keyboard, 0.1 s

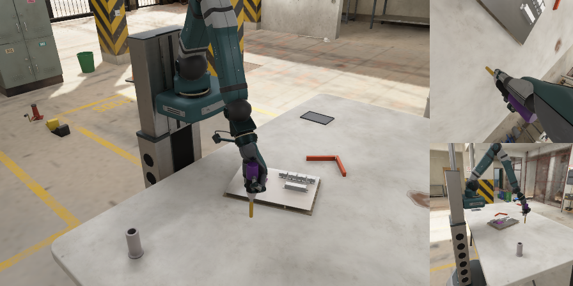R 69 602 809, -26 50 -83, 74 66 17, 0, tips 73 91 79, 23 59 89, 5 46 74. Base. Camera 815, -2 48 88, 100 4 0

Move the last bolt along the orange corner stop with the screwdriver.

> d25 f1 w11 i1 q3
